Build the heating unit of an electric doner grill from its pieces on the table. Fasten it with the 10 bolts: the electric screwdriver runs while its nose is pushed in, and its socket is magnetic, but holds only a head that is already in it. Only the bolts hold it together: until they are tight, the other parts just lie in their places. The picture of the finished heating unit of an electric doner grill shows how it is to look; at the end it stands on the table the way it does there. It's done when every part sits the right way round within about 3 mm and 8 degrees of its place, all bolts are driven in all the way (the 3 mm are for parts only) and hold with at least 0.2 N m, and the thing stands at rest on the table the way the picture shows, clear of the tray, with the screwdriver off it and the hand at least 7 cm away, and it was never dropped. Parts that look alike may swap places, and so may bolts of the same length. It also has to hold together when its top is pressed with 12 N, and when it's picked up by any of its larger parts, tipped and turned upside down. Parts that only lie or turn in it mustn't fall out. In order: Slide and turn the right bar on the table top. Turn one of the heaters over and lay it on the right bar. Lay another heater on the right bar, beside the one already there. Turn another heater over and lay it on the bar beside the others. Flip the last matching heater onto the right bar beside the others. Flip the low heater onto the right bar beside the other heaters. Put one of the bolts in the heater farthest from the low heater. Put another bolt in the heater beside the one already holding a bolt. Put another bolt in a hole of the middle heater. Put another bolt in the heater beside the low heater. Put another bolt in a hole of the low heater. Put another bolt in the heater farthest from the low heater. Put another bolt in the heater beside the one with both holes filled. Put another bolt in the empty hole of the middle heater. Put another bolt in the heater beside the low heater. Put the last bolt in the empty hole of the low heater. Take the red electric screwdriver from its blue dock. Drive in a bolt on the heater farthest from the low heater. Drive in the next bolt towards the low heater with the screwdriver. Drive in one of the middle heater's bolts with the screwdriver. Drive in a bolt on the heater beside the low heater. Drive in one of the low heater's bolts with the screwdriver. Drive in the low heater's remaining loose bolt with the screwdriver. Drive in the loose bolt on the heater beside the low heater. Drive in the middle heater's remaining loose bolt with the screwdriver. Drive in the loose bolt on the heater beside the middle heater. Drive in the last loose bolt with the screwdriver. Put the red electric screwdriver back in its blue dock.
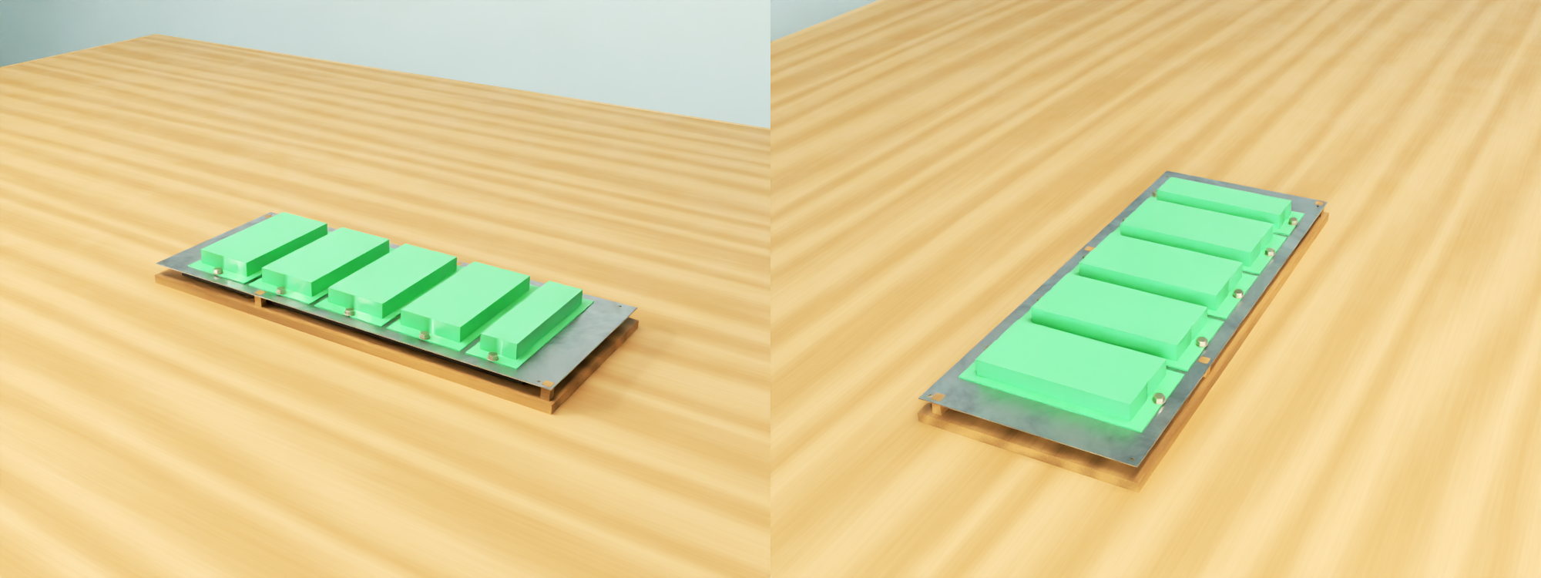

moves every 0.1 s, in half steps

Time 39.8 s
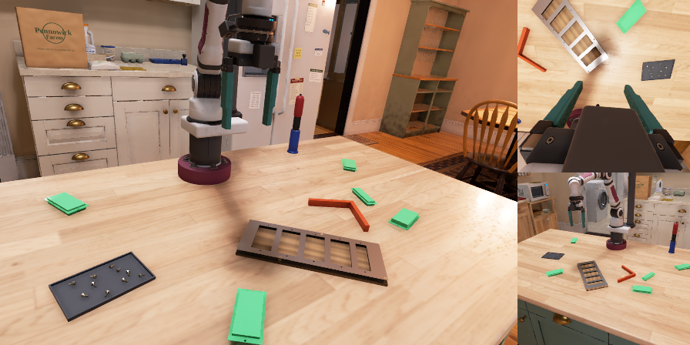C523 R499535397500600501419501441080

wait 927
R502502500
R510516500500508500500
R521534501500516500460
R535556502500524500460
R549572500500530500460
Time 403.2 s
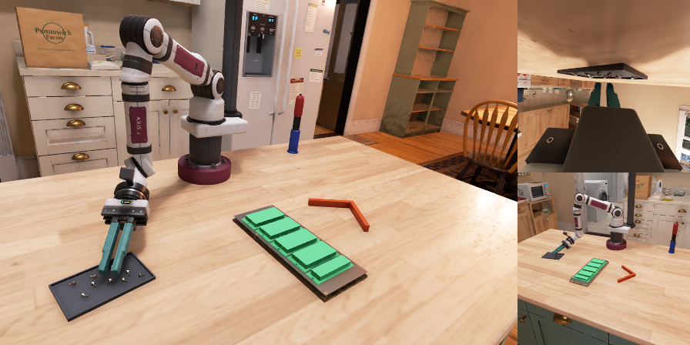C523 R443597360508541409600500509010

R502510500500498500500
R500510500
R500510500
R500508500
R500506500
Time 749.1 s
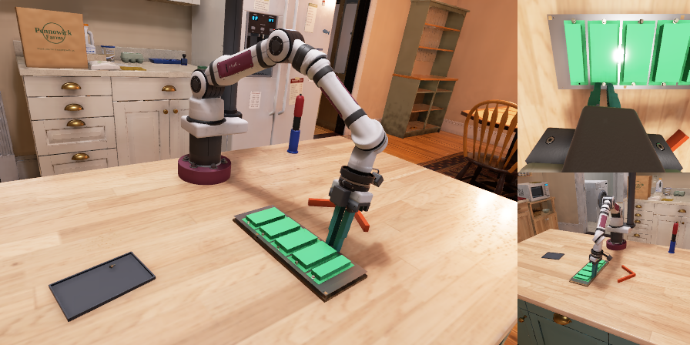C523 R552599396487599489447503585011

hold
hold
hold
hold
hold
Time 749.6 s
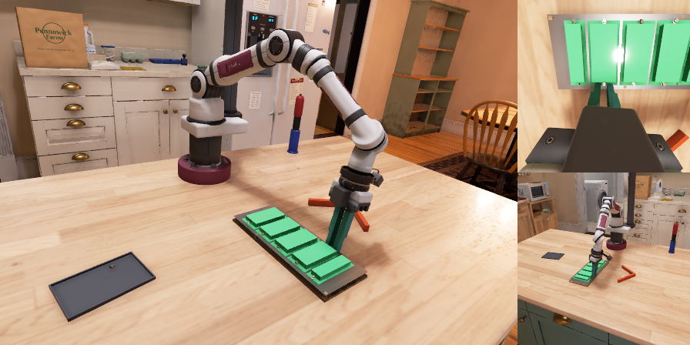C523 R552599396487599489447503585011

hold
hold
hold
hold
hold
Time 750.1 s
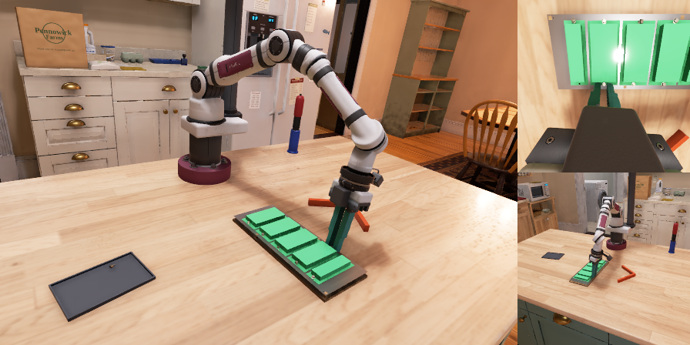C523 R552599396487599489447503585011

hold
hold
hold
hold
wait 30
R498494499
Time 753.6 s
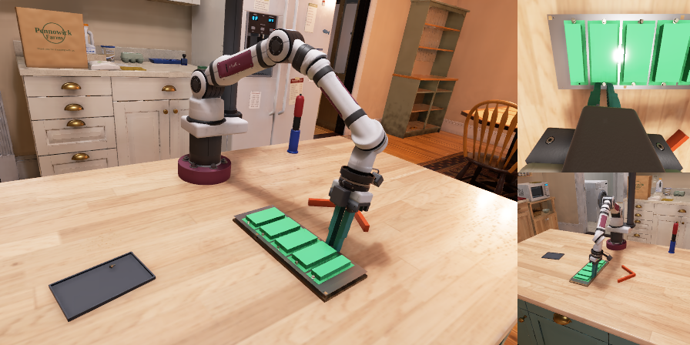C523 R552599396487599489447503585011

R496472499
R483460496502496500500
R446466489502490500500
R413480480504486499511
R400486477506484499500
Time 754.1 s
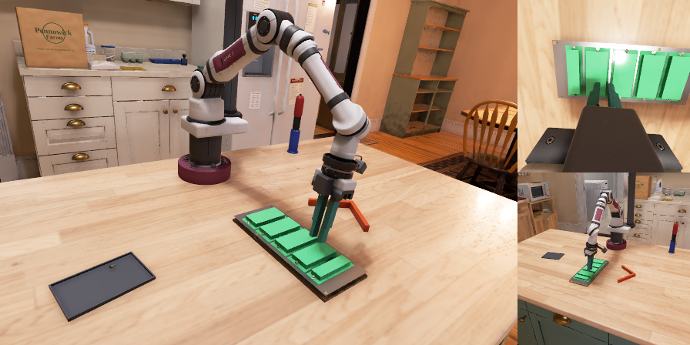C523 R539592393489599490441502581021

R397490474506482499500
R392494473504482499500
R388498472504482501500
R386498472504482501500
R386496472504482501500
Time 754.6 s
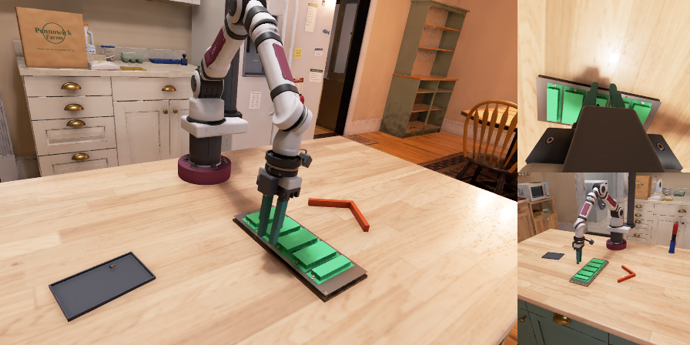C523 R511591387493599492429501570022

R386498472504482499500
R388498472504482501500
R389500474504482501500
R389502474504482501500
R390504471504482499500
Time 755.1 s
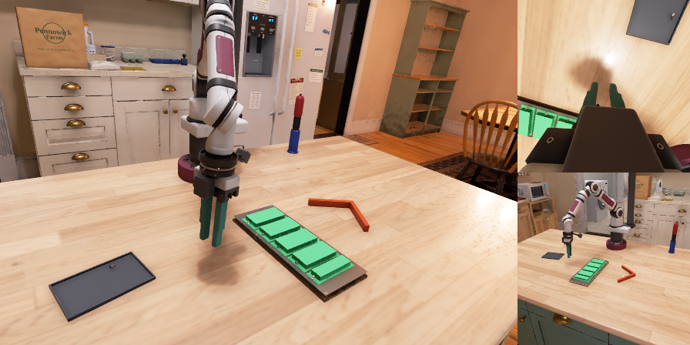C523 R483591380496600496418500558022

R391504469504482499500
R394502470504482499500
R392502471504482499500
R392504471502482500500
R391506469502482500500
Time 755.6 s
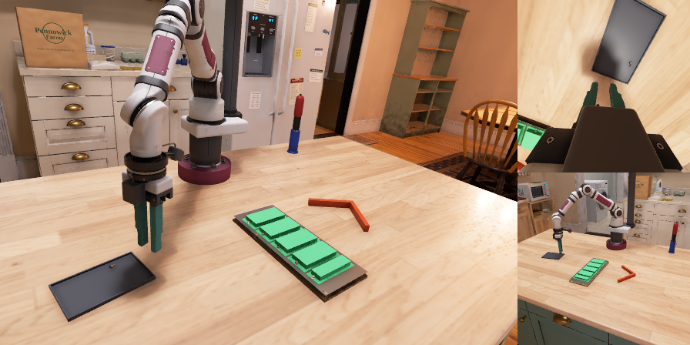C523 R456591373500600499410501544022

R396510472502482500500
R412518478502484500500
R447530486
R476534494500496502500
R493522498
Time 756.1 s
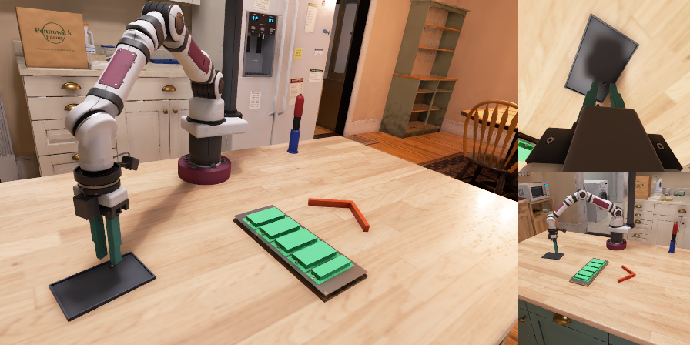C523 R441597369501600501407501536022

hold
R500500500498500500500
hold
hold
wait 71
R500502500500500500488
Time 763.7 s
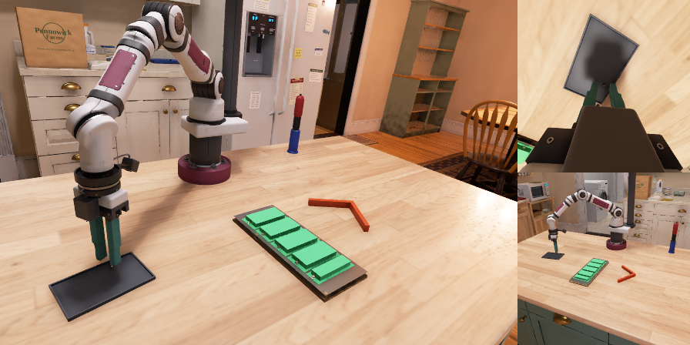C523 R441597369501600500407501536022

R500506502500502500500
R501512504
R500514502500502502500
R500512500
R500510500
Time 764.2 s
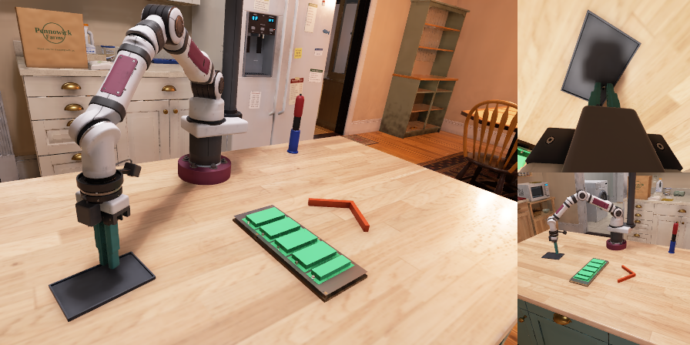C523 R441600370500600500407500537010

R500510500
R500508500
R500506500
R500506500
R500506498
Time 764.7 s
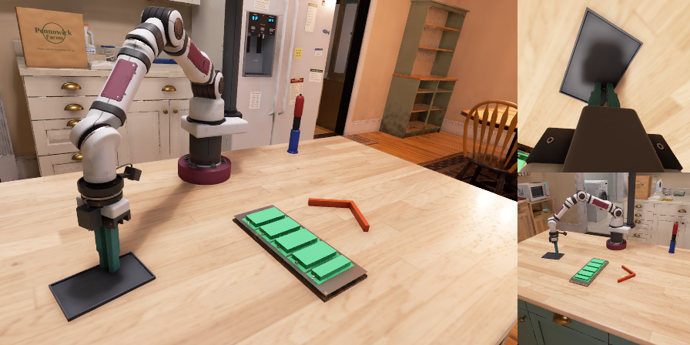C523 R441602370500600500407500537010

R500506498
R500504500500500500490
R500502500
hold
hold
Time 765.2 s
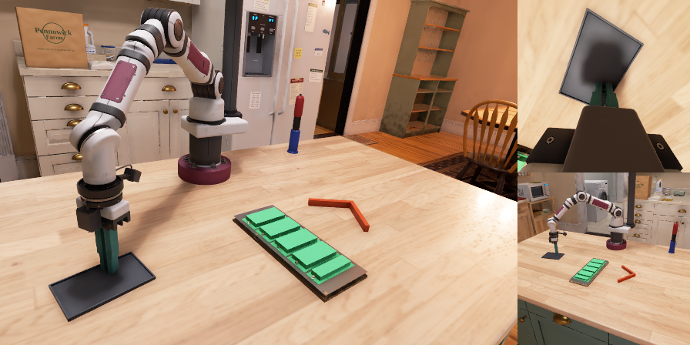C523 R441603369500600500407500537006

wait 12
R498496500
R500492500500504500500
R502492501500518500500
R505494503500530500500
R505496503500534498500
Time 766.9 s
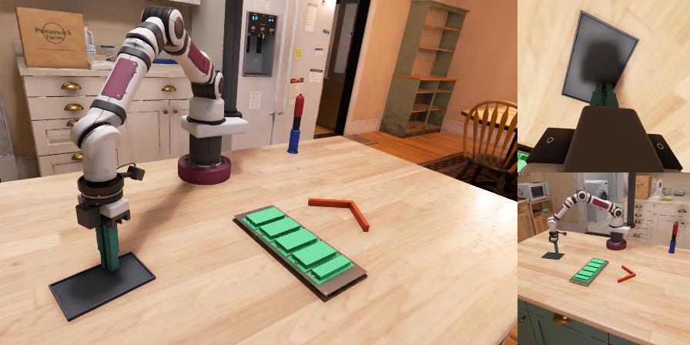C523 R441601370500600500412500547006

R505498503500534498500
R505500503502536500500
R507500502502536500500
R507500502500536500500
R505498505500534500500
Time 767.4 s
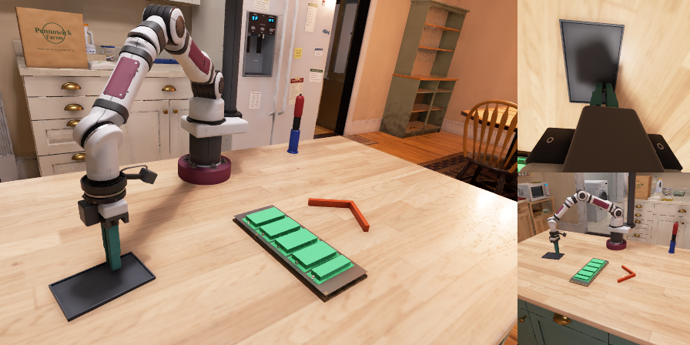C523 R443601370501600500431500572006

R505500505500534500500
R507500502500534500500
R507500502500536500500
R505500505500536500500
R505500505500536500500
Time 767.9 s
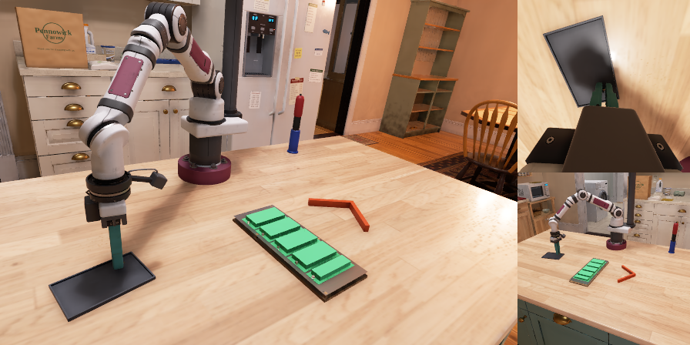C523 R444601371500600500457500590006

R505500503500534500500
R505500503500534498500
R507500502500536498500
R507500502500536500500
R507500504500534500500
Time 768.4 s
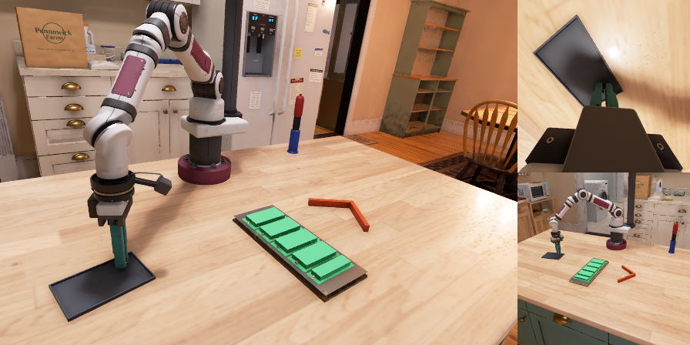C523 R446601371500600500488500599006

R505500505500534500500
R507500504500534500500
R507504504500536500500
R507508502500532500500
R502508501500518500500
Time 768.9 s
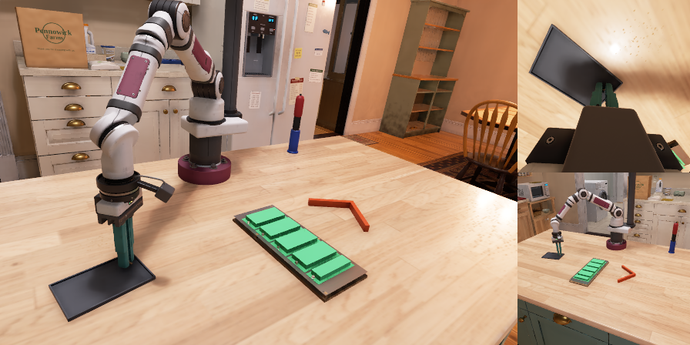C523 R447602372500600500518500598006

R500506500
R500506500
R500504500500500500514
R500502500500500500504
hold
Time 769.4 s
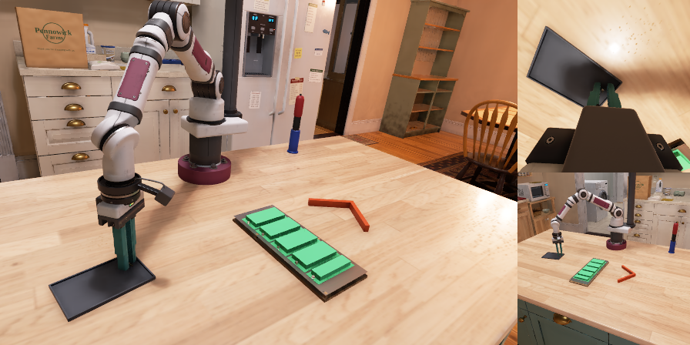C523 R447603372500600499521501598019

hold
hold
hold
R502502501499500496500
R502500501499500488500
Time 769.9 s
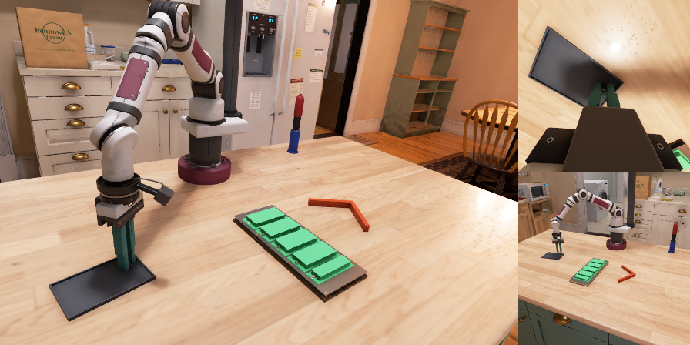C523 R447603372502600499521501598010

R502498501497500480500
R502498500496500474500
R502498500493500473500
R502498500493500471500
R502498500494500468500
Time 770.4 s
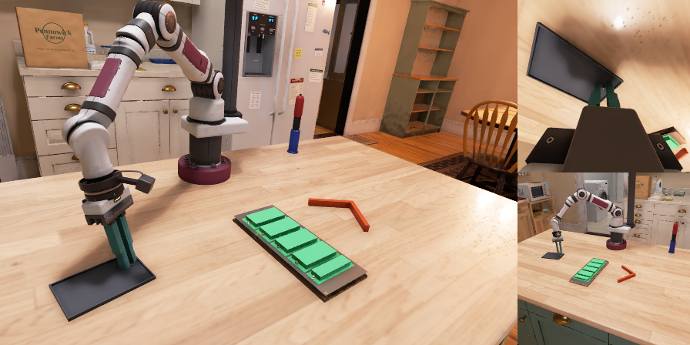C523 R448602372525597494521500598010

R502498500493500465500
R502498500493500465500
R502498500491500465500
R502498500491500463500
R502498500493500463500
